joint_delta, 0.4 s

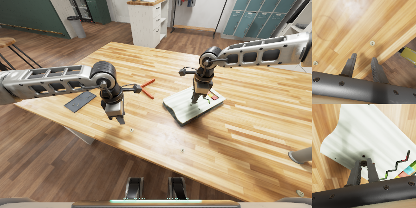R joints 104 37 -122 94 -80 66 -28, 473 -187 83, 0 0 -100, 98 -18 0, 16. L joints 79 44 -89 119 -101 88 -5, 365 143 87, 0 1 -100, -99 -17 0, 37. Torso joints 362. Base. Head 0 50. Camera 117 0 470, 64 0 -77, 0 -100 0

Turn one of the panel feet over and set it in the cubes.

R477489496483486481500484 L458460472500445475546500 B500500500 E500500
